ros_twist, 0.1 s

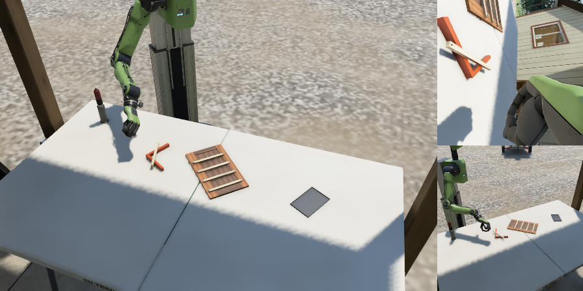R 544 -504 116, 24 -68 -69, 97 23 11, 0, tips 17 39 107, 19 52 108, 7 43 68, -10 41 60. Base. Camera 1933 -730 1197, -68 35 -65, 46 89 -1

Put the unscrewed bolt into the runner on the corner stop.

twist: {linear: {x: 0.006, y: 0.052, z: -0.029}, angular: {x: -0.15, y: 0.08, z: 0.18}}
gripper: {position: 0.000}
thumb: {thumb_x: 0.000, thumb_y: 0.000, thumb_z: 0.000}
index: {index_x: 0.000, index_y: 0.000, index_z: 0.000}
middle: {middle_x: 0.000, middle_y: 0.000, middle_z: 0.000}
ring: {ring_x: 0.000, ring_y: 0.000, ring_z: 0.000}
cmd_vel: {linear: {x: 0.000, y: 0.000}, angular: {z: 0.00}}
